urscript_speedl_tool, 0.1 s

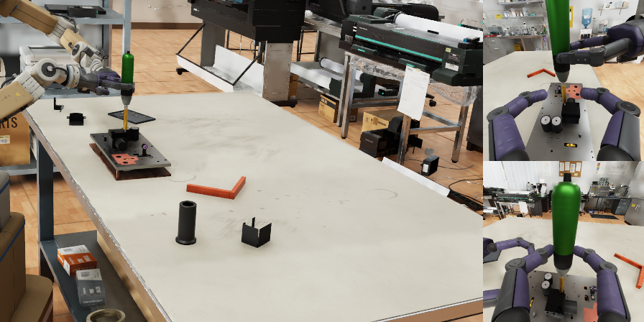R -299 470 1951, 84 18 51, 52 0 -86, 27, tips 0 -22 145, 0 22 146. L -326 511 2003, 51 18 -84, -86 0 -52, 47, tips 0 32 130, 0 -31 131. Base. Camera 1457, 3 33 94, 100 -8 0

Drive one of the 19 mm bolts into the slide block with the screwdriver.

speedl(in_tool([-0.011, -0.004, 0.002, 0.00, 0.00, 0.00]), a=5) # right
rq_move(231) # right
set_thumb([0.000, 0.000, 0.000]) # right
set_index([0.000, 0.000, 0.000]) # right
speedl(in_tool([0.000, 0.000, 0.000, 0.00, 0.00, 0.00]), a=5) # left
rq_move(160) # left
set_thumb([0.000, 0.000, 0.000]) # left
set_index([0.000, 0.000, 0.000]) # left
set_base([0.000, 0.000, 0.00])
